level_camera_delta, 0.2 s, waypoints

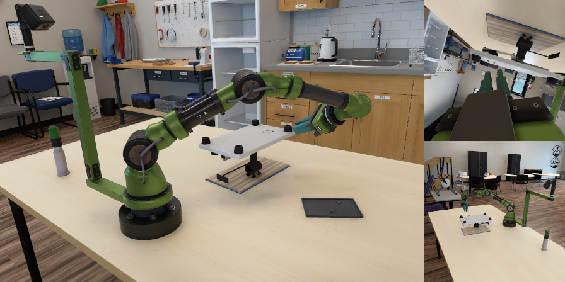R 262 315 1021, -54 46 71, -56 43 -70, 14. Camera 1258, -2 32 95, 100 6 0

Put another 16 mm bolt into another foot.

R504515473497483481504
